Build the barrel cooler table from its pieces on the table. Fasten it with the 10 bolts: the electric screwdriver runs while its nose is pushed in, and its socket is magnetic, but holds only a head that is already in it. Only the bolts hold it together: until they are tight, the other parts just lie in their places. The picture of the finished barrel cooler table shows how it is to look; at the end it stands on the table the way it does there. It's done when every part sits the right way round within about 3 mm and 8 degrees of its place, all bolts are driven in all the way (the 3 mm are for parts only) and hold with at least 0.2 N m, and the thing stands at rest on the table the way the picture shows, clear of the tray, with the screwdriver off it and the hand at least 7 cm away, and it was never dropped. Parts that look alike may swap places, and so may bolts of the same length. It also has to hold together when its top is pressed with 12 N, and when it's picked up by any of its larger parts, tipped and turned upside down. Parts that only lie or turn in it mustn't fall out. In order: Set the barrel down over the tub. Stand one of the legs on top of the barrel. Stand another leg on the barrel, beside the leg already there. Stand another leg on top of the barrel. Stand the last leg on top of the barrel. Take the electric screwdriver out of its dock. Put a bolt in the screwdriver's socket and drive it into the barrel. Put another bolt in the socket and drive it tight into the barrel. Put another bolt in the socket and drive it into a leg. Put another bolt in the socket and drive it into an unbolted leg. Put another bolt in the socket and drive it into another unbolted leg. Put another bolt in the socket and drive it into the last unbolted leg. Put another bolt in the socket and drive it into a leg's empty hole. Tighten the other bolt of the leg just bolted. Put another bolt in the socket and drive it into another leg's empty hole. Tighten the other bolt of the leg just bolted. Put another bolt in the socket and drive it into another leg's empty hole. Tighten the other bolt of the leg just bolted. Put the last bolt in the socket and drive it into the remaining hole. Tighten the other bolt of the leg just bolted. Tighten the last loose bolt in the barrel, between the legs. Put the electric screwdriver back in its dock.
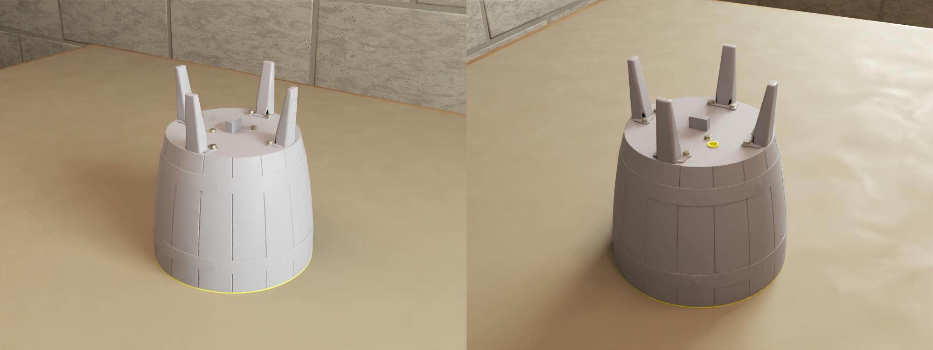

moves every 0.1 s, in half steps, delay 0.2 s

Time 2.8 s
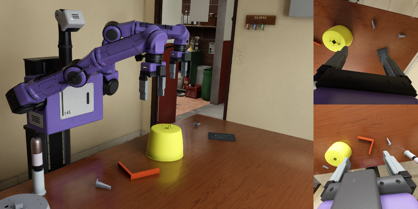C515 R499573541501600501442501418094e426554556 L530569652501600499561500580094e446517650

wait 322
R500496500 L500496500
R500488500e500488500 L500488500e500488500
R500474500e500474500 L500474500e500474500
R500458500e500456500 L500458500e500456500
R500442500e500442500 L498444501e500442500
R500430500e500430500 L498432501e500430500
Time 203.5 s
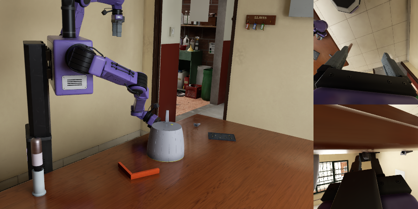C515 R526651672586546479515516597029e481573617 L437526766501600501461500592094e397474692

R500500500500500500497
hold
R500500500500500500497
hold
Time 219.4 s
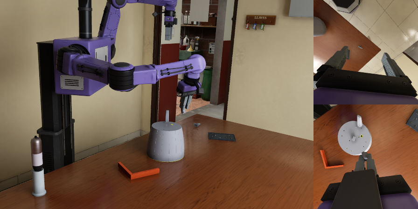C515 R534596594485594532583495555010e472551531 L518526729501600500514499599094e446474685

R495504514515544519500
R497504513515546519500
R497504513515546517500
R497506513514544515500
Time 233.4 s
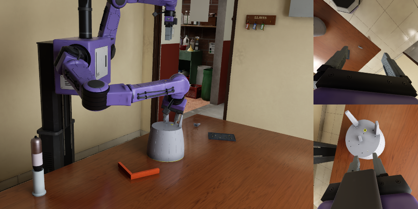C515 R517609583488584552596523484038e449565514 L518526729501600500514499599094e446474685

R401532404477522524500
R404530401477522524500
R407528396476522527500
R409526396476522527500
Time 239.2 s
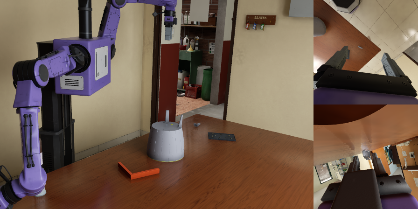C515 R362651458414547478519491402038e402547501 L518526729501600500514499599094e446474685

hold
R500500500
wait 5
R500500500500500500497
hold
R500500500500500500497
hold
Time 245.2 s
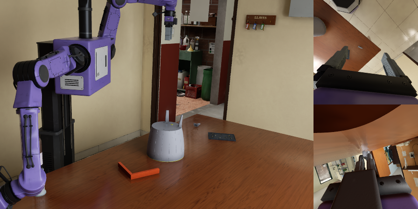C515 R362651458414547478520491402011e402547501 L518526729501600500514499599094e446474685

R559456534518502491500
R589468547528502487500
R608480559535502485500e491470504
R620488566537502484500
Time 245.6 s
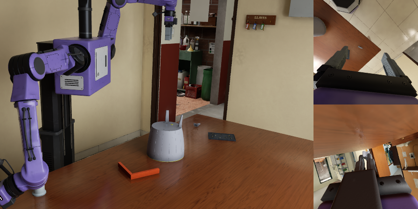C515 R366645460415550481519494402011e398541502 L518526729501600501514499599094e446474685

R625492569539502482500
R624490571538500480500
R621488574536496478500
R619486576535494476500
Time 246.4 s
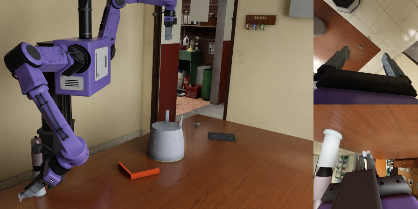C515 R403641481428570502523527406010e396536503 L518526729501600500514499599094e446475685

R619474576530488472500
R619472576527486470500
R617470577527486470500
R618468579525486469500
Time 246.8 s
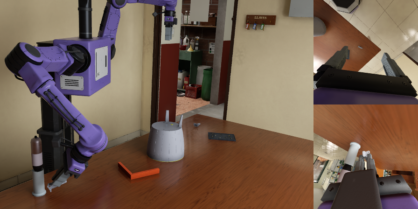C515 R425637494441580512535539415011e397536503 L518526729501600500514499599094e446474685

R618466579525484469500
R617462577523484469500
R617460575523484469500
R616456573521484468500
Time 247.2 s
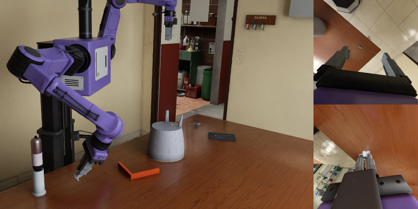C515 R444632507453587519549543424011e399539502 L518526729501600500514499599094e446474685

R614456574518484466500
R612454574516484467500
R608454575514484467500
R609450577512484468500
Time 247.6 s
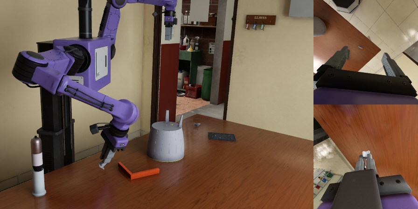C515 R460626517465591524561541432010e402542501 L518526729501600500514499599094e446474685

R609446577510484466500
R608444573508486467500
R609444571507486465500
R609444569505488466500
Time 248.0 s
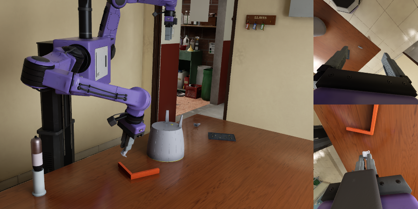C515 R478618529479594528573534441010e409545501 L518526729501600500514499599094e446474685

R607442569502488467500e561524505
R605438570500490467500 Le500498500
R604434572496490468500e571526512
R605434572494492469500
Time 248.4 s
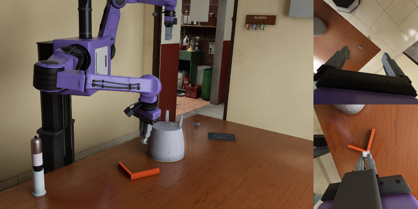C515 R496609540495595529583521448010e418548501 L518526729501600501514499599094e446474685

R605438570492494469500
R597444564492494471500
R585448556493496473500
R563460544494496479500
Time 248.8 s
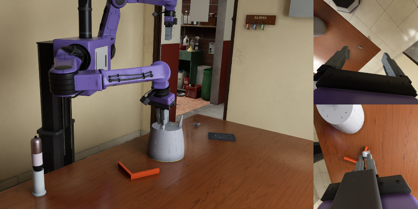C515 R513599551510596527587505452010e430552503 L518526729501600500514499599094e446474685

R543470532496498485500
R525482518
hold
hold
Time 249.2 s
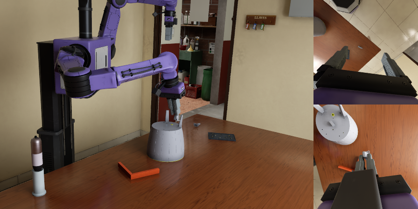C515 R525592559521595523588491454010e440553507 L518526729501600500514499599094e446474685

hold
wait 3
L499500502 B500500502
R503500505500498500500 L495500505500498500500 B500500509
R510500516500496500500 L486500516500496500500e499502498 B500500518
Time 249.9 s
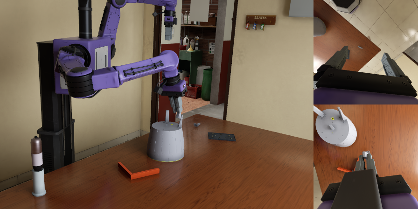C515 R526591560522595523588490454010e441553507 L518526729501600500514499599094e446474685

R519500532500492500500 L477500529500492500500 B500500529
R524500543500490500500 L467500540500490500500e497502495 B500500537
R524500552500490500500 L462500543500490500500 B500500546
R522500552499490498500 L459500540500490500500e498500494 B500500553
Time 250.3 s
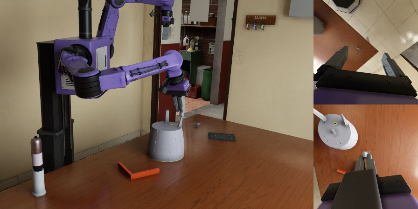C515 R531591567521595525591490460010e449553510 L512526735501600501508499600094e444474687

R519498551499490498500 L458500536500490500500 B500500561
R515498548499490498500 L458500530500490500500e501500496 B500500567
R512498545500490500500 L460500527500490500500 B500500573
R507500542500492500500 L462500522500492500500 B500500578
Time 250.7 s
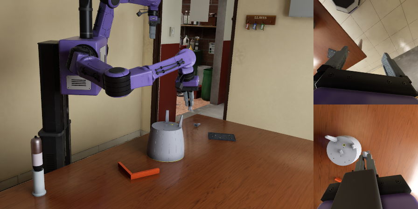C515 R542591595516595529597490479010e473554522 L490526756501600501487499599094e435474691

R504498538500494500500 L466500519500492500500e499500498 B500500582
R502498532499494498500 L471500514 B500500584
R498498525 L475500508500494500500 B500500586
R498500517500496500500 L480500503 B500500587
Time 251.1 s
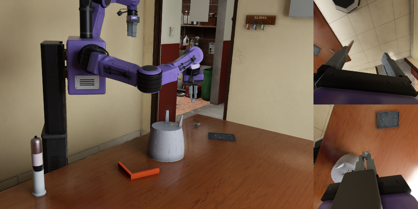C515 R548591633507595532599490505010e499554546 L455526774501600501461500592094e422474697

R497500511 L486500502 B500500587
B500500585
R500500500 L499498498 B500500583
R502500493 L506498498 B500500579
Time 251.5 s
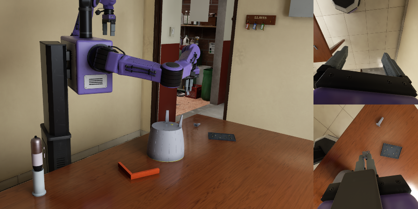C515 R543591677498595532593490535010e523554582 L412526784501600501436500576094e402474700

R505500486500502500500 L514498498500502500500 B500500575
R509500479500504500500 L521500501500504500500 B500500569
R512500474500506500500 L528500503500506500500 B500500563
R517500469500508500500 L534500505500508500500 B500500555
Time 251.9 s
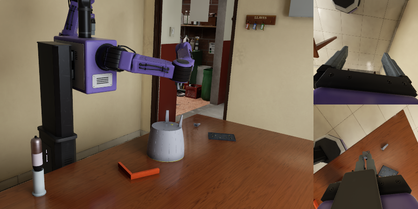C515 R531591706491595531583490554010e532554608 L380526782501600501420500561094e389474698

R520500466500508500500 L539500506501508502500 B500500548
R523500463500508500500 L544498509501508502500e502500501 B500500540
R527500460500508500500 L546498511500508500500 B500500531
R531498459500510500500 L551498514500510500500 B500500521
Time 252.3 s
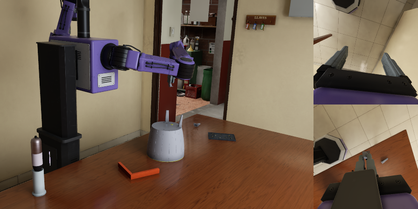C515 R523591719488595530577490563010e535554619 L364526779500600501415500552094e383474696

R532498455500512500500 L554500515500512500500e497500503 B500500512
R534500454500512500500 L555500514500512500500 B502500505
R530502455500510500500 L553500513500510500500 B509500501
R526502464500508500500 L542500512500508500500 B521500499
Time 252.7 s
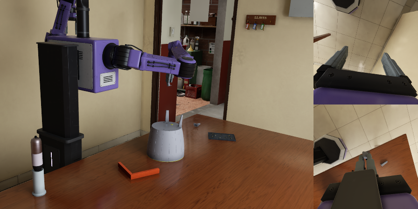C515 R521591721487595530576490564010e537553622 L362526778500600501414499551094e379474695

R519502478 L532502512500506500500e499500502 B533500499
L523504517 B544500500
L514504513 B553500501
B561500501
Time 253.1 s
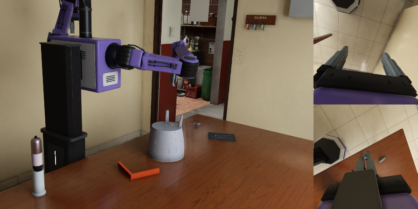C515 R529590720489594531579489560010e541552621 L373526785500600502416499555094e384474702

B566500500
B569500500
B570500501
B569500501
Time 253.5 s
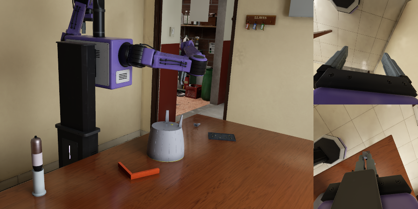C515 R543591740489595530579490560010e554552640 L387526806500600501417499555094e396474722

L498500501 B565500501
B559500501
B551500501
B542500500
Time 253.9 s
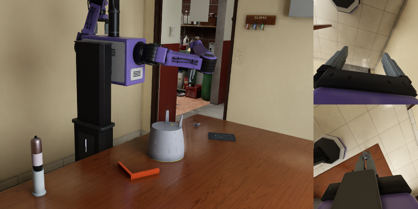C515 R560591767489595530579490560010e573552669 L404526833500600501417499555094e414474751

B532500500
B520500500
L497498495
R498496492502502499500 L498498494 B501500496
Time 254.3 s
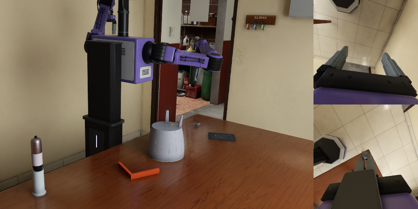C515 R568591780489595530579490560010e579552680 L412526846500600501417499555094e421474761

R500496485 L505496495502502499500 B499500490
R509498479500506500500 L519498501502504499500 B500500482
R520502474500506500500 L535500507500506500500 B500500476
R525502469498508501500 L544502511500508500500 B500500469
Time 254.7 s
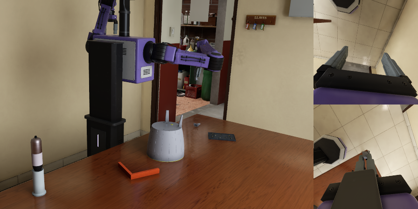C515 R570591778490595531580489559010e580552677 L415526847500600502418499557094e424474763

R521502463500508500500 L543500507500508500500 B500500462
R516498459500508500500 L540498502500508500500 B500500456
R514498459500508500500 L539498500500508500500 B500500450
R515498463500508500500 L539500500500508500500 B500500445
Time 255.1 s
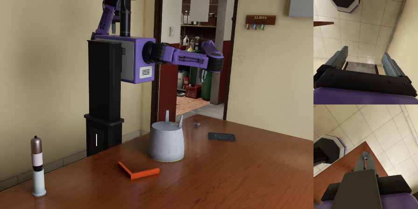C515 R580591762494595532588490547010e575551658 L436526851500600501426499567094e432475766

R514500465500508500500 L539500500500508500500 B500500439
R512502466501508502500 L539500498500508500500 B500500434
R507500465 L534500495500506500500 B500500429
R504500466500506500500 L531500492500506500500 B500500426
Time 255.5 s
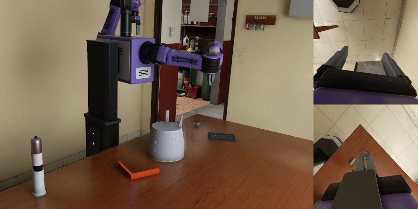C515 R589591733501595532595490528010e563549631 L466526850500600501441499581094e444476768

R502498468500506500500 L527500493500506500500 B500500422
R499500473 L525500493 B500500419
R500500475500506500500 L523500492499506498500 B500500415
R497500480 L520500491 B500500413
